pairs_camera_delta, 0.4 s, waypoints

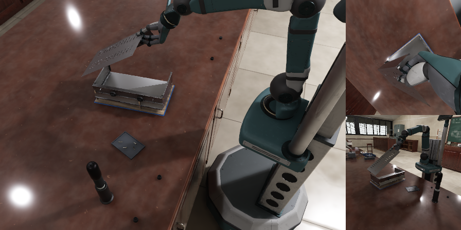R -124 -299 1067, -95 5 31, 29 55 78, 0, tips 15 40 123, 20 52 125, 5 51 125. Base. Camera 944, -1 -63 -78

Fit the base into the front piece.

position x=-1 y=+7 z=+6 rotation rx=-0.1 ry=-0.4 rz=+0.1 grip=+1 thumb thumb_x=-1 thumb_y=+16 thumb_z=-7 index index_x=+0 index_y=-10 index_z=-4 middle middle_x=+0 middle_y=-4 middle_z=-2 | base forward=+0 left=+0 turn_left=+0.0
